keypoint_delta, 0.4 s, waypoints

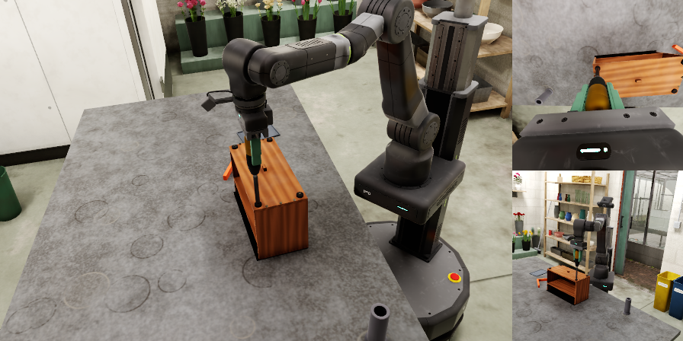R -48 536 799, -1 100 -1, -25 1 97, 32. Base. Camera 867, -5 59 81, 100 8 0

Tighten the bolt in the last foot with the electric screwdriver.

R499504499493501534510500471 B500500500
